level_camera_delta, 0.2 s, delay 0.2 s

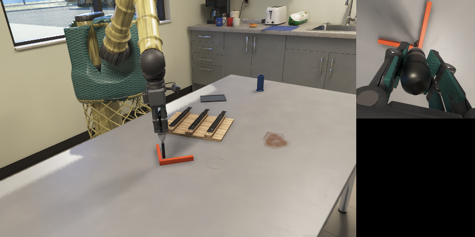R -90 451 928, 3 100 2, 7 1 -100, 33. Base. Camera 1374, -3 42 91, 100 6 0

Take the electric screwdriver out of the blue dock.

R500506500500500500490 B500500500
